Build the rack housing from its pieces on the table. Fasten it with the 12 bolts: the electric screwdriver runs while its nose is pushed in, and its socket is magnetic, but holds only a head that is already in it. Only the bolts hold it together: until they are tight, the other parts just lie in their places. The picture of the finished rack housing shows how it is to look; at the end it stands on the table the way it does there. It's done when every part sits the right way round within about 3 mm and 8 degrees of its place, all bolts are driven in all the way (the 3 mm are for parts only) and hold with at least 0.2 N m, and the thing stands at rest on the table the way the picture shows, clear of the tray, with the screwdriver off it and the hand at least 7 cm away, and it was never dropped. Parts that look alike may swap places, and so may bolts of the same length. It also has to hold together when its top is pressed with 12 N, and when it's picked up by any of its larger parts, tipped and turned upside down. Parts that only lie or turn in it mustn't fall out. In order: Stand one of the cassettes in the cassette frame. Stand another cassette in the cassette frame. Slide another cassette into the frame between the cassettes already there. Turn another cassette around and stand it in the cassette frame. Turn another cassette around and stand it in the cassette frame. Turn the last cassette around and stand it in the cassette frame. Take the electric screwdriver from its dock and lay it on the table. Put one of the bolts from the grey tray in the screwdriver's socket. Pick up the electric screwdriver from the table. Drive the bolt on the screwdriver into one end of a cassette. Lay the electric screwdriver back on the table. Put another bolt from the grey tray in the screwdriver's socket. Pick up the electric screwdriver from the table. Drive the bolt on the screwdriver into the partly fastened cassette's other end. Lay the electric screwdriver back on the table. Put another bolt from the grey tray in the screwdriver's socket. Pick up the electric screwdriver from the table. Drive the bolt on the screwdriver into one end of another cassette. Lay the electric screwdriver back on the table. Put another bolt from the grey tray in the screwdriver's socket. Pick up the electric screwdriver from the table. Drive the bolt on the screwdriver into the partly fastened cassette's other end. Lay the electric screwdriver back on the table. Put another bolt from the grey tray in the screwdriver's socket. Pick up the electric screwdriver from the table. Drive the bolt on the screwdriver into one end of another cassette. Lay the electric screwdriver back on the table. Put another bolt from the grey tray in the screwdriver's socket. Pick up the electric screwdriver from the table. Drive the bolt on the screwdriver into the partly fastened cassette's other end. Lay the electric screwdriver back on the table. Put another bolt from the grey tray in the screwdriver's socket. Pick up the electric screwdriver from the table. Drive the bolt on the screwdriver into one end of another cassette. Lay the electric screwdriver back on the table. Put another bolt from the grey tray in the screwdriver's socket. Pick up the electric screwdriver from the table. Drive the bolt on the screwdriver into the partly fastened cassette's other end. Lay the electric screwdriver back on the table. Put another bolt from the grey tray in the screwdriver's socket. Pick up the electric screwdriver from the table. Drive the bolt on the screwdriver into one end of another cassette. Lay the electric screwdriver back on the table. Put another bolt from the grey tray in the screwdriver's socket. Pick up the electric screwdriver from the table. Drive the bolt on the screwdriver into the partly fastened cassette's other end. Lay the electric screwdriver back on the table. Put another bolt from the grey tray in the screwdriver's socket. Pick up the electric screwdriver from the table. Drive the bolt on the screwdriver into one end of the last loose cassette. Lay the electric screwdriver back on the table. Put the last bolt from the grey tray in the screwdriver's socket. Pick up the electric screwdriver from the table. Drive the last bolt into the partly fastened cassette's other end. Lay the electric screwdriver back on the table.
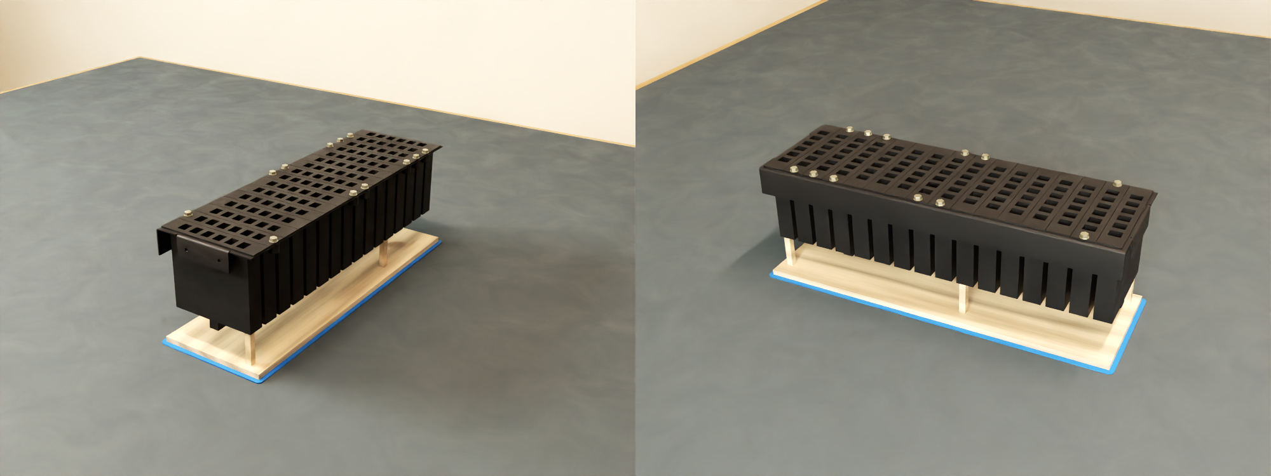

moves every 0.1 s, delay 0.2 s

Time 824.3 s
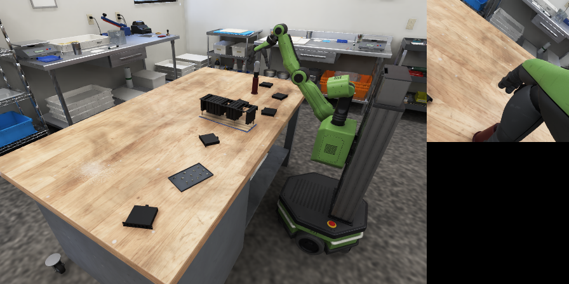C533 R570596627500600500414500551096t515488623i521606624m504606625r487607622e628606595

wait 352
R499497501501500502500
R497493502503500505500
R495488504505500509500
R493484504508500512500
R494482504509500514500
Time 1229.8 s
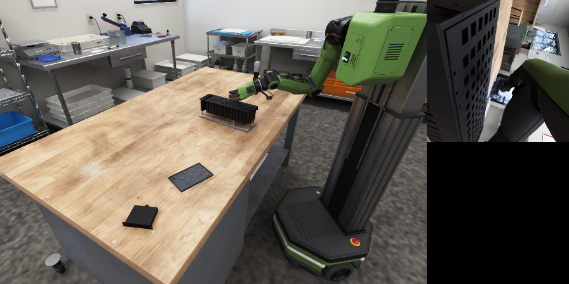C533 R521617540426541553442501418069t515489623i515602625m507544574r490540566e635610563

hold
hold
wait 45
R500497500
R500490500e499491500
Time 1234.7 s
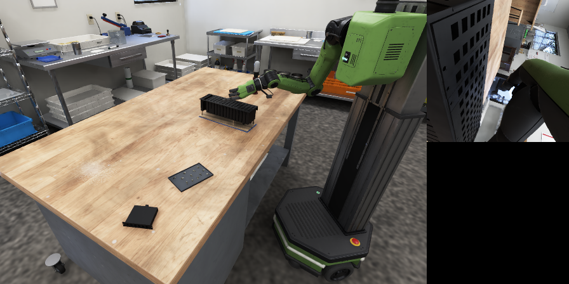C533 R521616540425541553442501418070t515489623i515603625m507543574r490540566e635610564

R500482500e500481499
R500476500500500500500e500475499
R500473500e500472499
R499472500e500471499
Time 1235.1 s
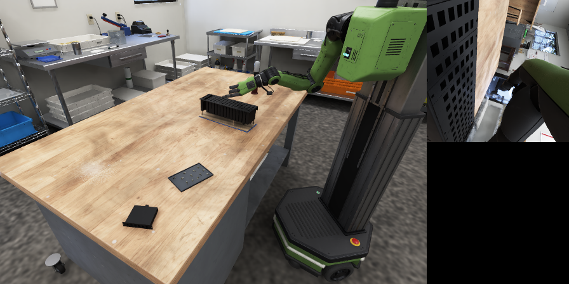C533 R521610540425541553442501418070t515489623i515603625m507543574r490540566e634606564

R499474500e501472498
R500480499e502475497
R500487499e502483497
hold
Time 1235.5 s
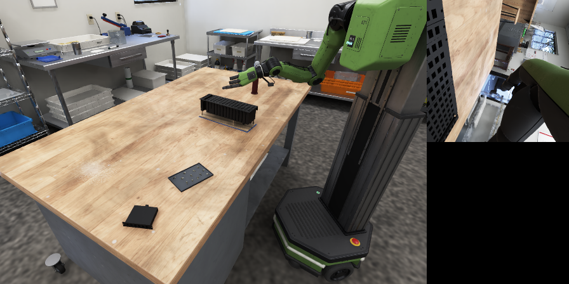C533 R521598540425540553442501418070t515489623i515603625m507543574r490540566e634595564

hold
hold
hold
hold
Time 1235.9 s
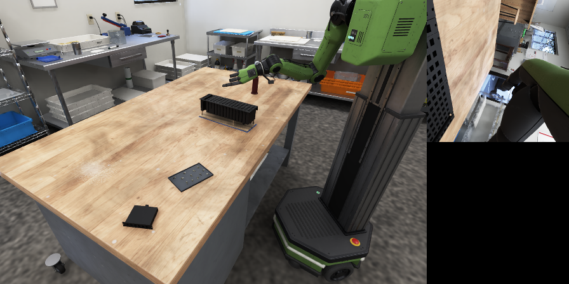C533 R521597540426541553442501418070t515489623i515603625m507543574r490540566e634591563

hold
R500500499 B500500505
R498501494 B500500514
R496501486500499501500 B500500526
R495501478501498502500 B500500536
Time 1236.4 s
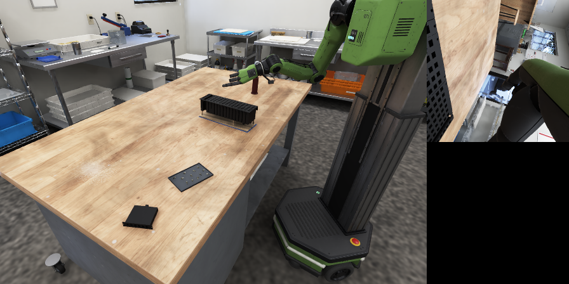C533 R520597538425541552443501418070t515489623i515603625m507543574r490540566e634591563

R494500475 B500500546
R495500475501498501500 B500500555
R497500476 B500500563
R499500478501498500500 B500500569
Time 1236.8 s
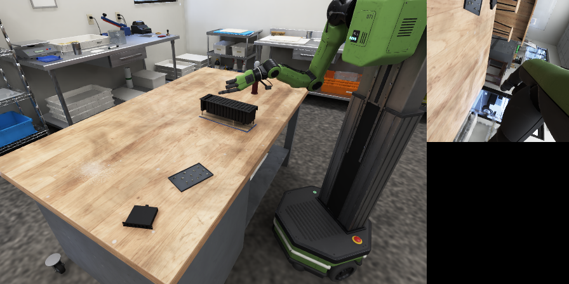C533 R513597513418539542455500411070t515489623i515603625m507543574r490540566e626597548

R500500481 B500500573
R501500484501499500500 B500500577
R501500487501499500500 B500500580
R502500491500499500500 B500500579
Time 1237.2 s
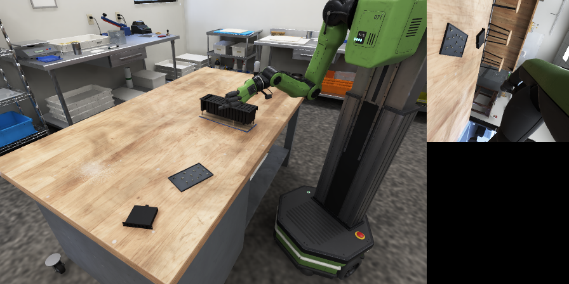C533 R511597473410538522477502403070t515489623i515603625m507543574r490540566e616600527

R502500496 B500500578
R501500500 B500500576
R500500503 B500500572
R498500507500501500500 B500500565
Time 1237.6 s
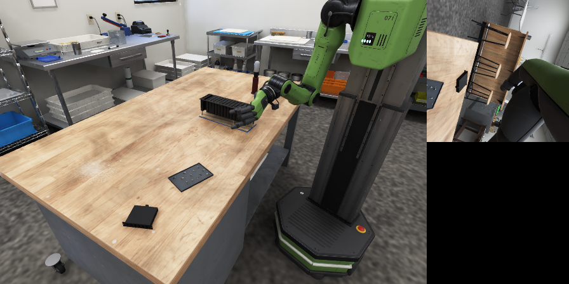C533 R518597436407538499502502400070t515489623i515603625m507544574r490540566e608601511

R495500512 B500500558
R493500515499501500500 B500500550
R492500517499502500500 B500500541
R490500519499502499500 B500500531
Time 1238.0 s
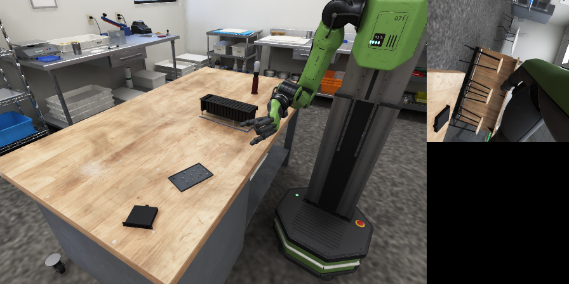C533 R528597413409538483520502402070t515489623i515603625m507544574r490540566e601601504

R488499520 B500500520
R486499521500502499500 B500500509
R486499521500502498500 B504500502
R488499517 B513500499
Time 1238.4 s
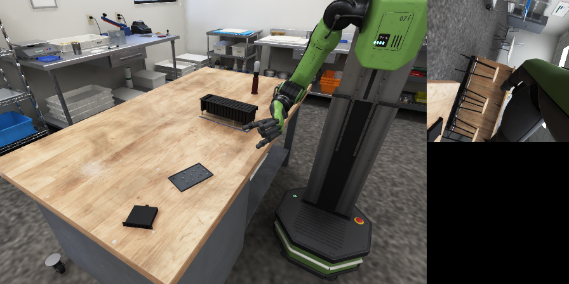C533 R529597411411539477525500403070t515489623i515603625m507544574r490540566e591597509

R492499509501501499500 B524500499
R494501502 B534500500
B543500500
B551500500
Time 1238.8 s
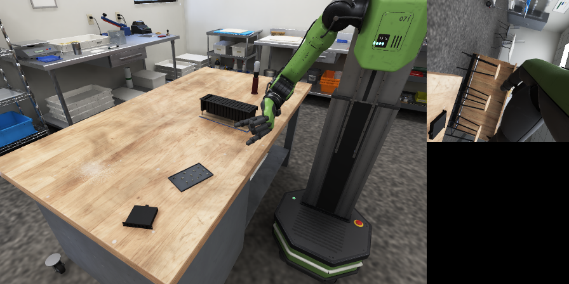C533 R521596412411540478524500403070t515489623i515603625m507544574r490540566e579591514

B558500500
B563500500
B566500500
R500500498 B568500500
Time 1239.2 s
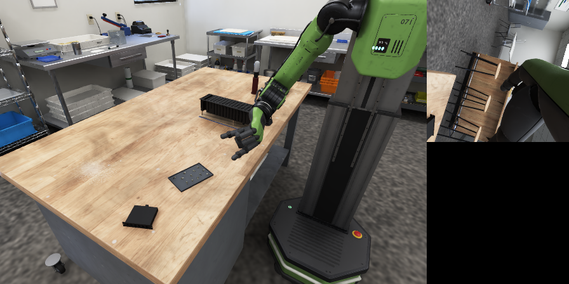C533 R509596392411541479524500403070t515489623i515603625m507544574r490540566e567591496

B568500500
B565500500
B561500500
B556500500
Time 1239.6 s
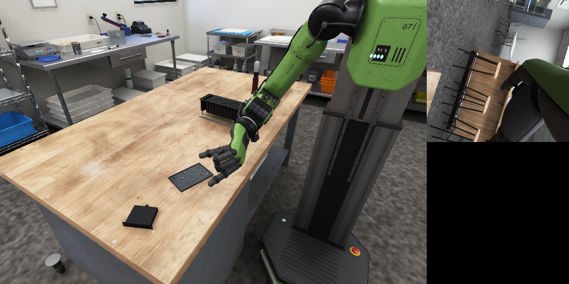C533 R493597367411541479523501403070t515489623i515603625m507544574r490540566e552591471

B550500500
B542500500
B532500500
B522500500
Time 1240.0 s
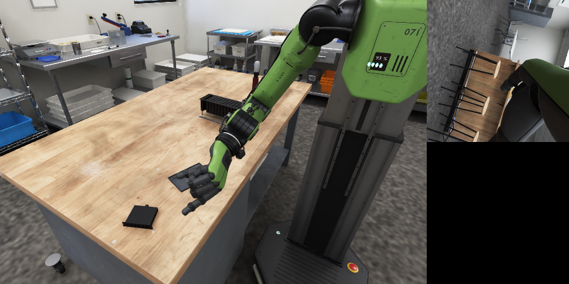C533 R480597347411541479523501403070t515489623i515603625m507544574r490540566e539591450

B511500500
R502499501 B503500504
R505499497 B499500515
R510500488499499501500 B499500530
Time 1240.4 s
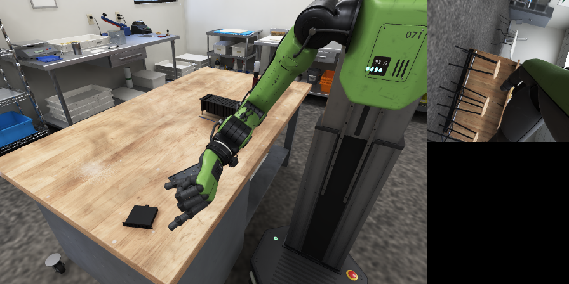C533 R476597340411541479523501403070t515489623i515603625m507544574r490540566e533591441

R515501477499498502500 B500500544
R518501472500498502500 B500500555
R519500475501498502500 B500500564
R518500481501498501500 B500500570
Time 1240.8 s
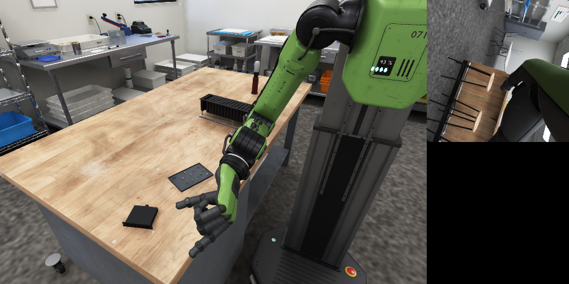C533 R489597321414539468535500406070t515489623i515603625m507544574r490540566e538596429

R516500487500498501500 B500500573
R511500491 B500500573
B500500570
R499500502 B500500562
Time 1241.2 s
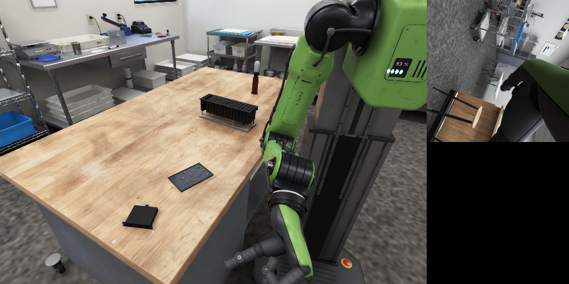C533 R517597291423538449556502417070t515489623i515603625m507544574r490540566e549601405

R492501507500501499500 B500500553
R484500511500502499500 B500500541
R478500513500502499500 B500500527
R473500515500502499500 B500500512
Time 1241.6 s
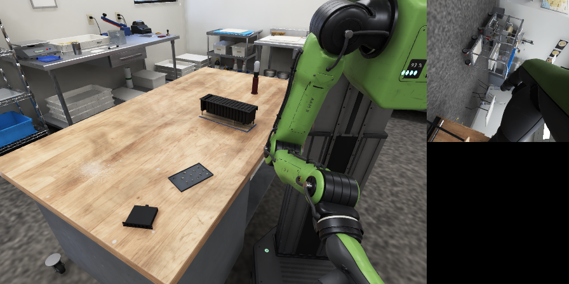C533 R537597277433538436569501428070t515489623i515603625m507544574r490540566e549600393

R471499515500502499500
R475498512501502499500
R484498507
R493499502501501499500
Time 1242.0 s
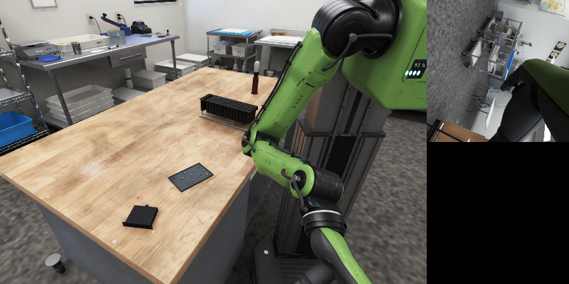C533 R530597281434539436570501429070t515489623i515603625m507544574r490540566e533595397

R498500500
hold
hold
hold
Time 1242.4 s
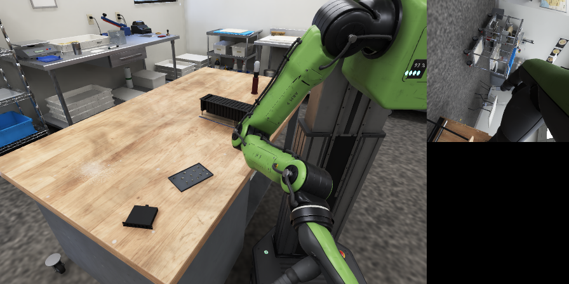C533 R527597283434541437569500428070t515489623i515603625m507544574r490540566e526591399

hold
hold
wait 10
R498497501499500499500t500502501i500499500
R492489503498500497500i500499500
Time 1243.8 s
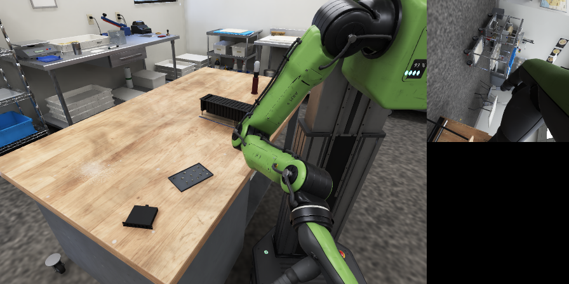C533 R527597283434541437569500427070t515489623i515603625m507544574r490540566e526591398

R485490506497500493500i500501500
R478502508498499488500
R474518509500498484500
R474530511503498484500
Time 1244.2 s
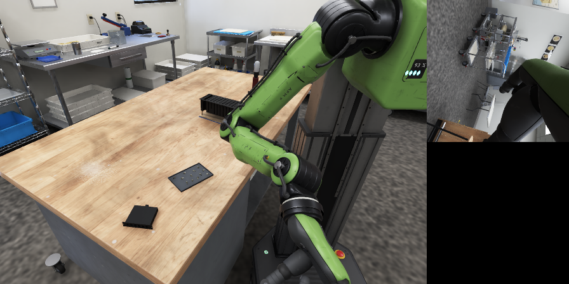C533 R523594284437544436569493428066t515490624i515600626m507544574r490540566e517585400

R474537514505499485500
R474538517506499486500
R479530516505499489500
R489515509
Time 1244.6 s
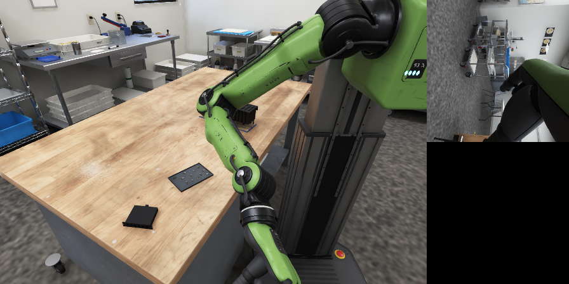C533 R512608290451560437567480429067t515491624i515602625m507544574r490540566e501569406

hold
hold
hold
R500500500
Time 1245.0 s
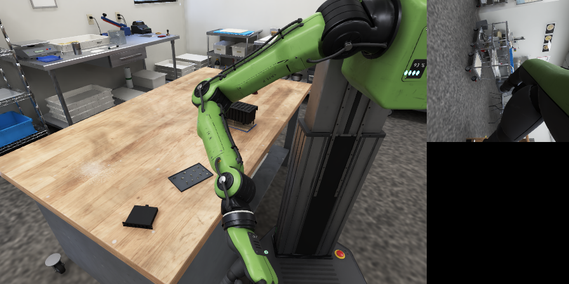C533 R508614293456565439566478429067t515491624i515602625m507544574r490540566e498564408

hold
hold
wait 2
R500500500
R498503503501500498500
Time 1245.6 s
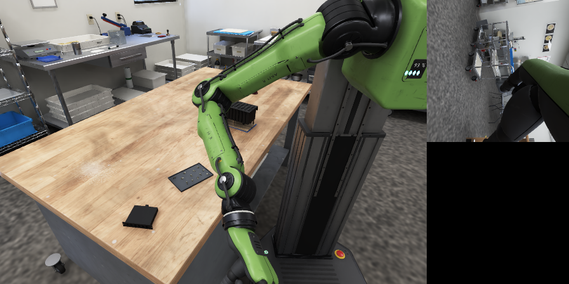C533 R508614293456565439566478428067t515491624i515602625m507544574r490540566e498564408

R496508505502501497500
R493511507502501496500
R491512508502500495500
R491510508502500496500
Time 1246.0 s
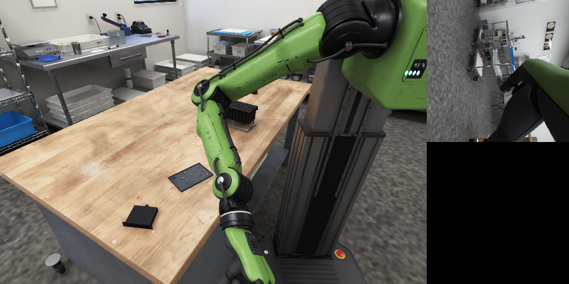C533 R507616295457568440565477428067t515491624i515602625m507544574r490540566e498563408

R492509507502500497500
R494506505502500497500
R494506506502501497500
R486513513504501494500
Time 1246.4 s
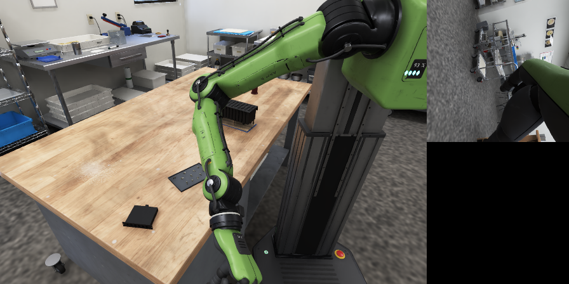C533 R503621298461572442564475427067t515491624i515602625m507544574r490540566e496561409

R476521524506501490500
R470523531508501488500
R469521534509501487500
R471518536510502487500
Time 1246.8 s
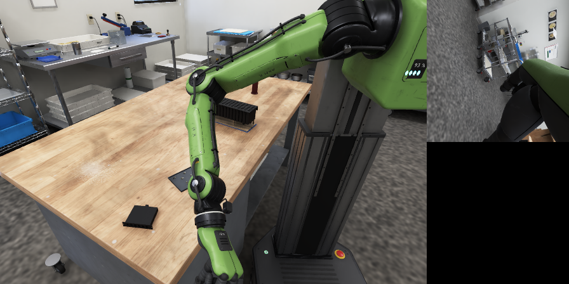C533 R496628306469580448560473424067t515491624i515602625m507544574r490540566e494556409

R472514538510502488500
R472509537511502488500
R472505537511503488500
R475504538511504487500
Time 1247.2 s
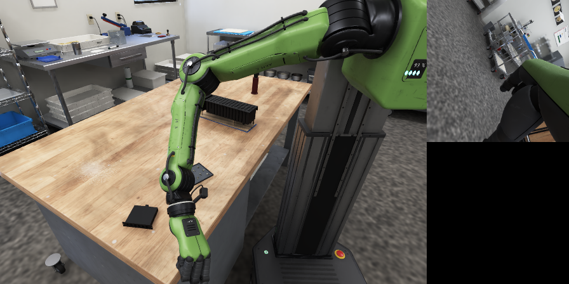C533 R484635322485591460553474419067t515491624i515602625m507544574r490540566e490548410

R478504540511505487500
R482504543511506487500
R484504545511507487500
R484502546511508487500
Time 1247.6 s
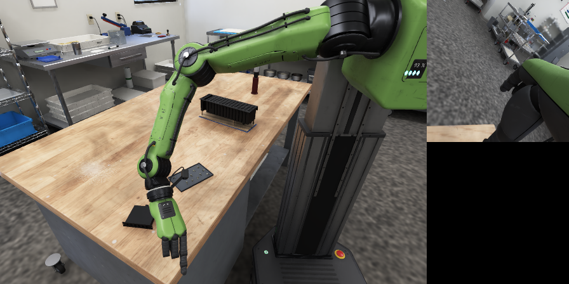C533 R474637339501597476543478412067t515491624i515602625m507544574r490540566e487541409

R483500547511509488500
R482497545511510489500
R481494543512511490500
R474492538511513493500
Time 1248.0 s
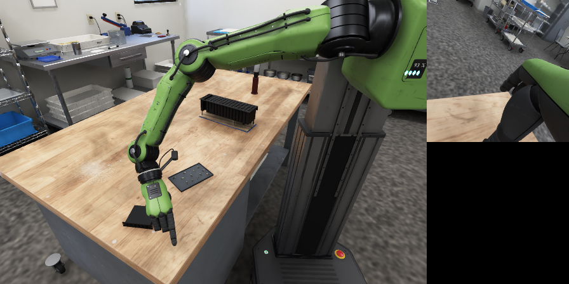C533 R468638360518598490527485405067t515491624i515602625m507544574r490540566e487539411

R467492532510515498500
R468497519508514503500
R473502506506510507500
R481504498503507508500
